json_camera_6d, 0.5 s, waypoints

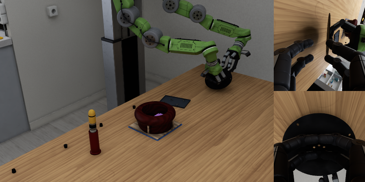R 448 -57 1990, 30 63 71, -63 -43 65, 0, tips 18 -6 127, 18 5 126, -18 9 128, -18 -10 129. L 524 -135 2046, -49 81 -32, -39 -54 -75, 24, tips 18 20 146, 18 -20 147, -18 -20 147, -18 19 146. Base. Camera 883, -4 -90 -43
{"right": {"position": [0.448, -0.057, 1.990], "rotation": [-0.715, 0.645, -0.268, -0.629, -0.428, 0.649], "gripper": 0.000, "thumb": [0.018, -0.006, 0.127], "index": [0.018, 0.005, 0.126], "middle": [-0.018, 0.009, 0.128], "ring": [-0.018, -0.010, 0.129]}, "left": {"position": [0.524, -0.135, 2.046], "rotation": [0.780, 0.244, -0.577, -0.387, -0.536, -0.750], "gripper": 0.024, "thumb": [0.018, 0.020, 0.146], "index": [0.018, -0.020, 0.147], "middle": [-0.018, -0.020, 0.147], "ring": [-0.018, 0.019, 0.146]}, "base": [0.000, 0.000, 0.000]}

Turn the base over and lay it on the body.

{"right": {"position": [0.433, -0.071, 1.960], "rotation": [-0.739, 0.627, -0.245, -0.600, -0.448, 0.663], "gripper": 0.000, "thumb": [0.018, -0.002, 0.124], "index": [0.018, -0.002, 0.121], "middle": [-0.018, -0.002, 0.121], "ring": [-0.018, 0.003, 0.121]}, "left": {"position": [0.502, -0.145, 2.049], "rotation": [0.505, 0.106, -0.857, -0.768, -0.398, -0.502], "gripper": 0.024, "thumb": [0.018, 0.020, 0.146], "index": [0.018, -0.019, 0.147], "middle": [-0.018, -0.020, 0.147], "ring": [-0.018, 0.020, 0.146]}, "base": [0.000, 0.000, 0.000]}
